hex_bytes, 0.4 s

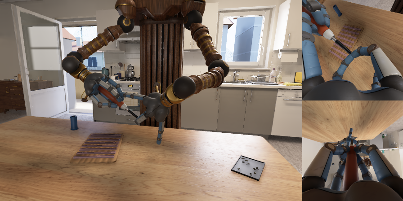R -153 164 781, 80 57 -17, 56 -62 55, 22, tips 0 -25 177, 20 -1 178, 2 17 178, -20 3 177. L -55 244 757, -62 60 51, 47 -23 85, 0, tips 0 7 163, 139 0 163, 0 -8 163, -139 0 164. Base. Camera 408, 0 20 98, 100 -1 0

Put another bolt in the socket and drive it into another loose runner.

800800800800800800F728008008008008008008008008008008008008247FF806800800800FFF8008008008008008008008008007F68007F4800800800
